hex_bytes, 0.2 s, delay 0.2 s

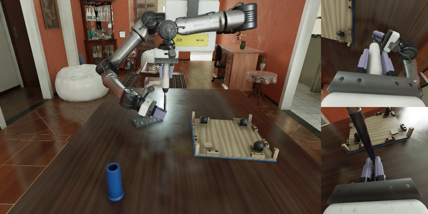R 14 380 813, 91 37 -17, -18 0 -98, 8. L 24 192 810, -1 100 -3, -100 -1 1, 30. Base. Camera 466, 0 39 92, 100 -1 0

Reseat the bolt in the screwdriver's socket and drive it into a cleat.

7AB80C750800800800E76800800800800800800FCF800800800
